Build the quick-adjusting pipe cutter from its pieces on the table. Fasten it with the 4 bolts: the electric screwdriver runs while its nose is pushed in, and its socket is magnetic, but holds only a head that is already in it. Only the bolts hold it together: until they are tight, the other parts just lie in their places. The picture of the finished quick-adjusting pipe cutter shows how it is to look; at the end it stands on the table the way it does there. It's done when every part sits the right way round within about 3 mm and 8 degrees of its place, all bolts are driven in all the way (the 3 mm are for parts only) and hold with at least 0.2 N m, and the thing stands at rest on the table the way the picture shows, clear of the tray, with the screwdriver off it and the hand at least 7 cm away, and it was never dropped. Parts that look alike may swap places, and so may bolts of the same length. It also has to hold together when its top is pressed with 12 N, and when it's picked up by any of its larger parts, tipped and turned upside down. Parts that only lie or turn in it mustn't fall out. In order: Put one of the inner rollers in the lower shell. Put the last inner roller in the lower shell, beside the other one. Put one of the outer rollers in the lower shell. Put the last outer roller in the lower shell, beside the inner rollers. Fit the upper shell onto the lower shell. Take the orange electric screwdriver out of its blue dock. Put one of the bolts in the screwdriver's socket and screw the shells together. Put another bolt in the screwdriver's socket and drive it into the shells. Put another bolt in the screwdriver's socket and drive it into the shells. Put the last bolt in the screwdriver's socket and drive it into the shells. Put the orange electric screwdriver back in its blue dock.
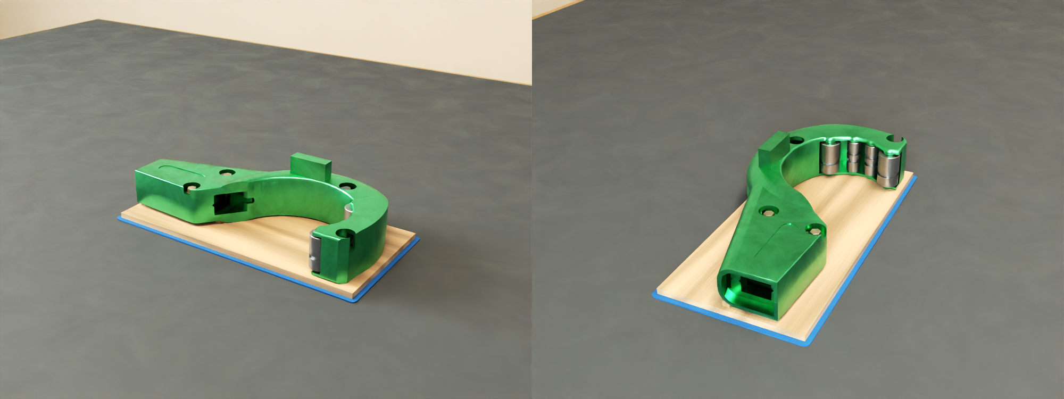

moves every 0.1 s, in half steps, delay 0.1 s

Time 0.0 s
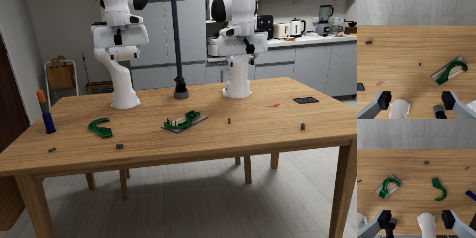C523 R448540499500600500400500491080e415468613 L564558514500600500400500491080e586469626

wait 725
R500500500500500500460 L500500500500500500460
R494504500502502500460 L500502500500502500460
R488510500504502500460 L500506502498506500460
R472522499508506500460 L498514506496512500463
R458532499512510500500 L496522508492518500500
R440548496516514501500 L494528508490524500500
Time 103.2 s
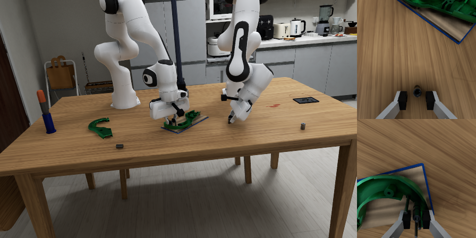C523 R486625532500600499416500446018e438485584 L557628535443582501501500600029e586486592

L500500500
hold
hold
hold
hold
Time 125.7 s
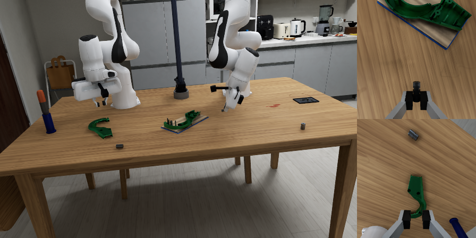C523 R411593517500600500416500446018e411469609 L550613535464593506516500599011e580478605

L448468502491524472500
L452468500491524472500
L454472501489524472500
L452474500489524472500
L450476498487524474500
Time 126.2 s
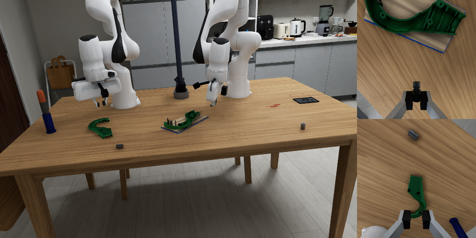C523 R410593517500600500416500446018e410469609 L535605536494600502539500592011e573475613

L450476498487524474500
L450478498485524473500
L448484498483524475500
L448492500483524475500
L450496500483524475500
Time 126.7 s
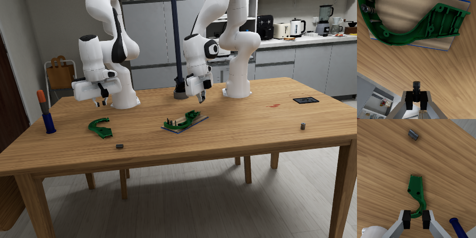C523 R410593517500600500416500446018e410469609 L522600535517598487559501581011e567476615

L448496498481524477500
L448498496479522479500e462512505
L450502498479522479500
L448506500477524479500
L448512500477524479500
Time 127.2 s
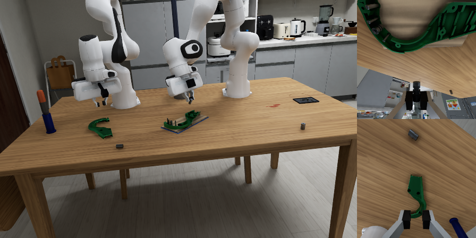C523 R410593517500600500416500446018e410469609 L508600535530588464575502566011e557479616

L446514498477524481500
L446516496475524483500
L446514498472524485500
L448514500472524485500
L448512500474524487500
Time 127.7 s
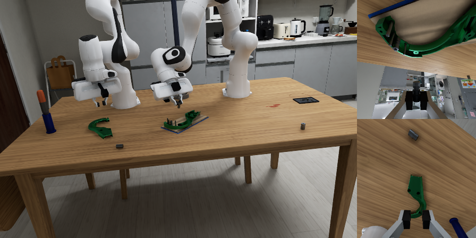C523 R410593517500600500416500446018e410469609 L494604534532572438588502548011e546486617

L450514500474522487500
L456518499476518489500
L466526499482514493500
L480536499488510496500
L492538500494506498500e472528503
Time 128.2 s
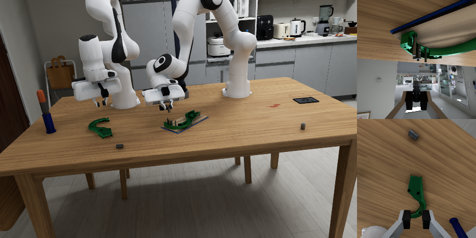C523 R410593517500600500416500446018e410469609 L483610534527556422594502534011e535494618

L498530502
L500518502
hold
hold
hold
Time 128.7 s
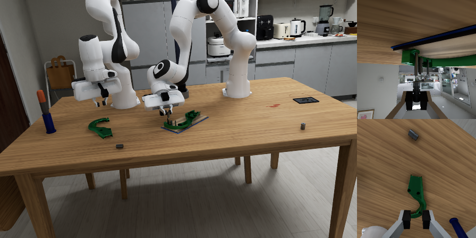C523 R410593517500600500416500446018e410469609 L483614534526556421594502533011e533497618

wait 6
L500504498
L498508498500500498500
L498510498
L496508500498500498500
L498508500
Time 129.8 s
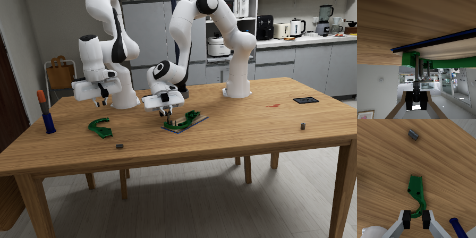C523 R410593517500600500416500446018e410469609 L483616534527555421594501533011e531498618

hold
L500504500
L500506500
L500506500
L500506500
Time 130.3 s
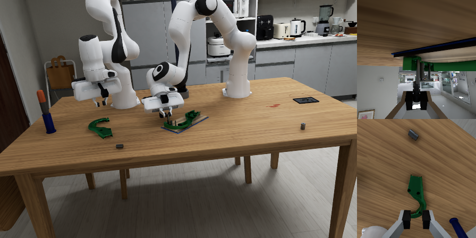C523 R410593517500600500416500446018e410469609 L482617534527555421594501533011e531499618

L500508500
L500512498
L500516500
L500500500
hold
hold
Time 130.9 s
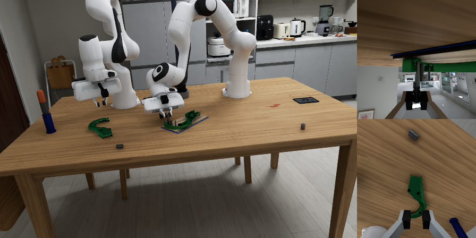C523 R410593517500600500416500446018e410469609 L482617534527554421594501533011e531499618

hold
hold
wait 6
L502500500
L502502502
L502504502
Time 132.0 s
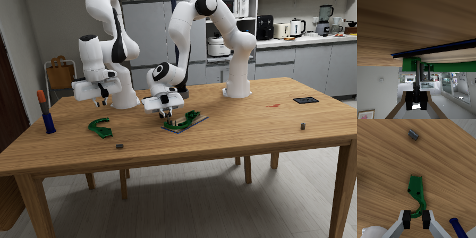C523 R410593517500600500416500446018e410469609 L483617534527555421594501533011e531499617

L500504500
L500506500
L500506500
L500506500
L500502500500500500507
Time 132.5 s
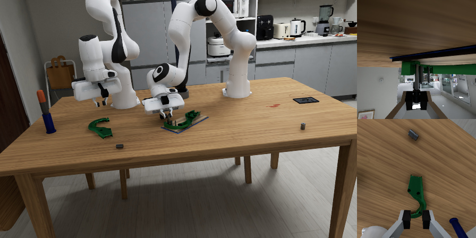C523 R410593517500600500416500446018e410469609 L483619534527555421594501533011e530500617

L502504502
L502504502
L500508502
L500510500
L500510500
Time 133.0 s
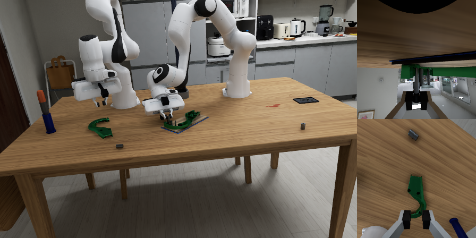C523 R410593517500600500416500446018e410469609 L483620534527554421594501533012e529501617

L500508500
L500510500
L502512502
L502510502
L500510502
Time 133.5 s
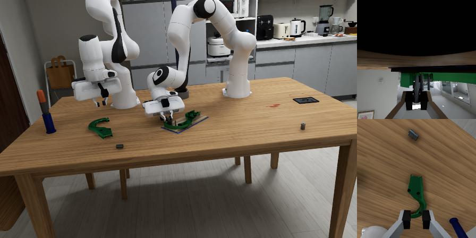C523 R410593517500600500416500446018e410469609 L483622534527554420594501533011e528502617

hold
L500504502502500500515
L502502502502500500507
hold
L500498500
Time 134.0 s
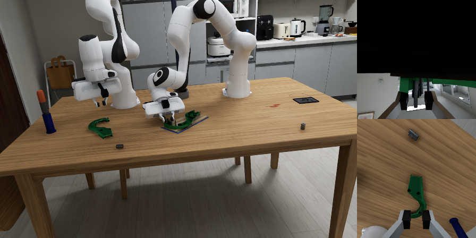C523 R410593517500600500416500446018e410469609 L483624534527555421594501533026e528503616

hold
hold
hold
hold
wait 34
R500500500500500500517
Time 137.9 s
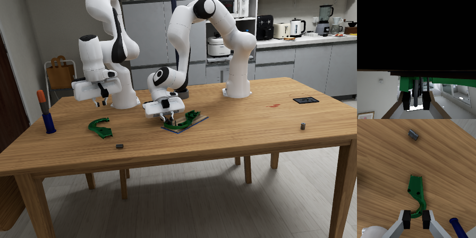C523 R410593517500600500416500446018e410469609 L483623534527555421594501533018e528503616

R502500498502498500500 L500492500
R504502494504496502500 L498482500
R506506490506492504500 L498462500
R510510488508486508500 L502442500500500502517
R519514485512482510500 L528446497506492504500
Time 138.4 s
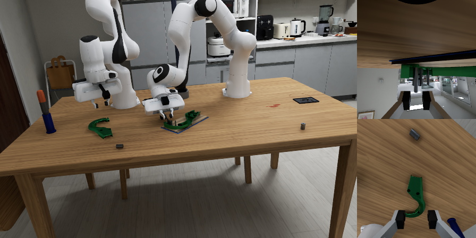C523 R412594515497600504419499441035e411470606 L483616534527555421594501533018e532498618

R523518479516478513500 L562470490516480507500
R523520475517474517500 L585492485524472509500
R521520473517474517500 L587496483526472511500
R521518473515474519500 L591498485526472513500
R521518471515474519500 L596500487524470515500
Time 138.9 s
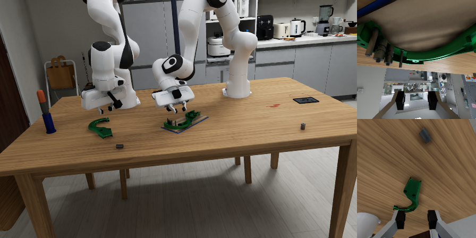C523 R417599509480597516435499424035e414475593 L503611531536571440585501552035e544488613

R521518471513474518500 L599504485521470517500
R519520473513474520500 L593504481521470517500
R519520475511472522500 L593504481521472519500
R521520475511472522500 L590504487521472519500
R521518473509474522500 L590504489519472519500
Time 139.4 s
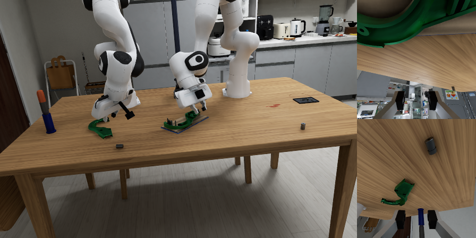C523 R423604502458588520456499410035e420483581 L528612527536586465569501573035e557483608

R521516473509474522500 L586502489517472521500
R521518473507474522500 L588502487517470523500
R523520473505474524500 L588500487515472523500
R523520473505474524500 L590500487513472522500
R525516473505472524500 L589500485513472524500
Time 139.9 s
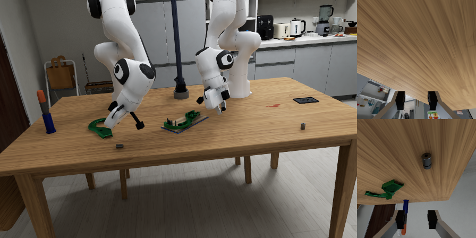C523 R428609494436576513479499402035e428492572 L551612524524596486547501588035e571480604

R523522473503474522500 L591504485513472524500
R521532477501478520500 L588502487509472524500
R513540482499484516500 L590502489507472524500e542498491
R506544488500490510500 L592500489507472526500
R502536492500494504500 L591498485507472526500
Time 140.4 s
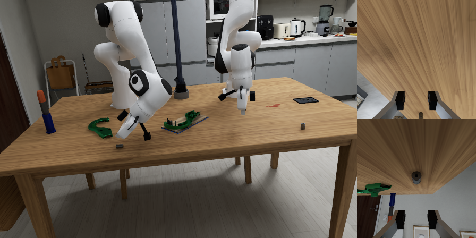C523 R433617488424565503496500400035e436502566 L575613520503600498523501597035e583480601

R500524498 L589498483505472526500
R502510498 L583498483503472526500
R502504500 L581496481501472526500
L583498481501472528500
L587502481499472528500
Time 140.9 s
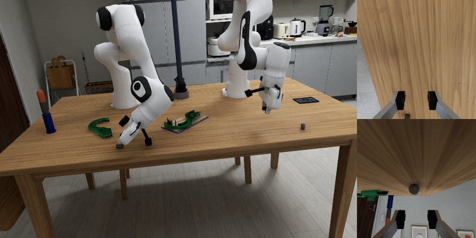C523 R433621488423564501498499400035e436504565 L597612515478598499497500600035e596481599

L589502481497472526500
L587500479497472526500
L589498479495472526500
L587500481493472528500e546520490
L581502483491472526500
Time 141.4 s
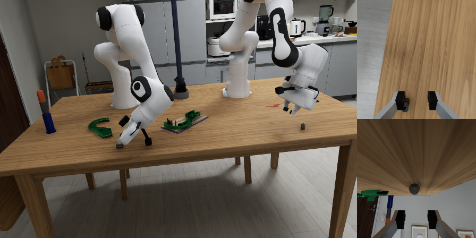C523 R433621488424564501498499400035e436504565 L621612510457589487471500596035e609486596

L574510486491476522500
L556524492493482516500
L536538497496488510500
L516538499498494506500
L506528500
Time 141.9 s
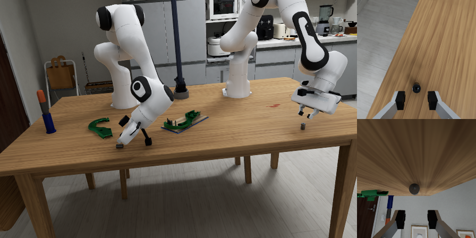C523 R433621488424564501498499400035e436504565 L634619508448582476458500591035e619493592

L500514500
hold
hold
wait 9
R500502500
R498508500
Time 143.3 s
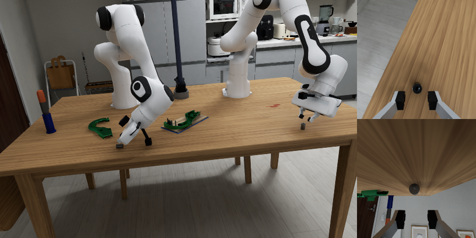C523 R433621488424564502498499400035e436504565 L634621508448582476458500591035e619494591

R498518500
R496528500500502500500
R498534500
R498530500
R500520502
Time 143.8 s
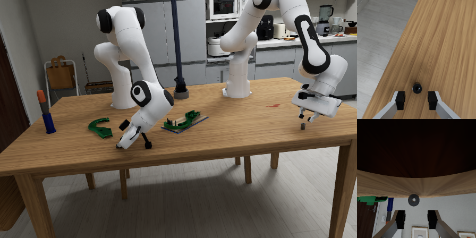C523 R432627488424564502496500400035e437508563 L634621508448582476458500591035e619494591

R502510500
R504506500
R502504500
R500502500
R500502502
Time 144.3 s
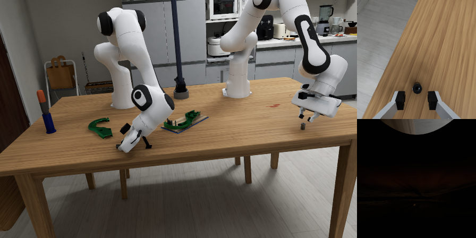C523 R433629488424564502497499400035e437509562 L634621508448582476458500591035e619494591

R500502502500500500465
hold
hold
hold
hold
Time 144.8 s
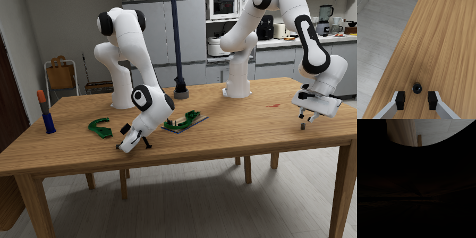C523 R433630488424564502497499400017e438509562 L634621508448582476458500591035e619494591

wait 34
R500498500
R500488500
R500474500
R502454500500500498500
R502434504500502494500
R508414510499506484500
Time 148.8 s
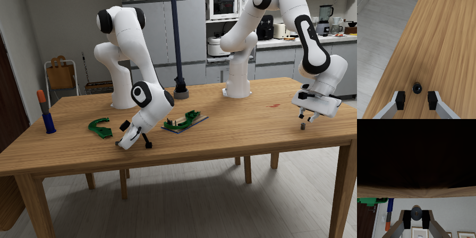C523 R433623489424565502497499400017e436503566 L634621508448582476458500591035e619494591

R513404516499510476500
R519398521499512470500
R523400521499514466500
R525400519497514464500
R527402519497514464500
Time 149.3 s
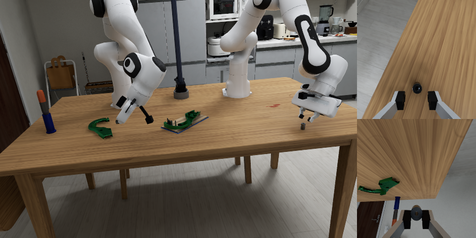C523 R438597493443582506488499401017e426484581 L634621508448582476458500591035e620494591

R529406519495514464500
R529416521495514464500
R527430521493514464500
R525442519493514462500
R523450521491514462500
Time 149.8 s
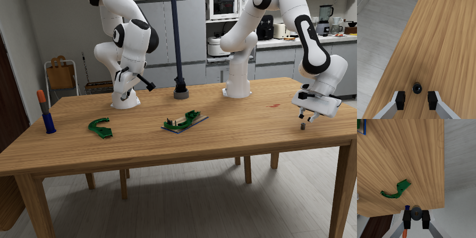C523 R445575498473596506476499403017e419473598 L634621508448582476458500591035e620494591

R521452521491514464500
R523458523489512466500
R525466521489512466500
R527474521489514464500
R527478519487514466500
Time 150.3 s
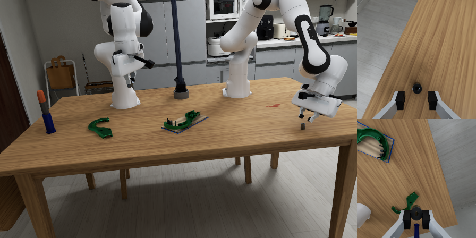C523 R452564504505600498464499407017e416469613 L634621508448582476458500591035e620494591

R525480519485512465500
R525480519485512465500
R525480519485512465500
R527484521485512467500
R525496521483512469500
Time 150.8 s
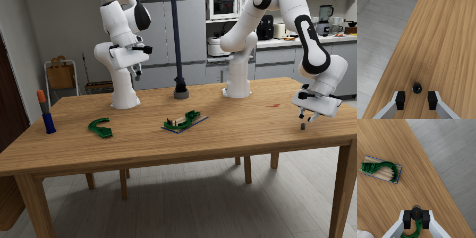C523 R459559509534592482453500412017e414467625 L634621508448582476458500591035e620494591

R523518519485512471500
R516558513489508480500
R508592506494504488500
R500608502
R498608500
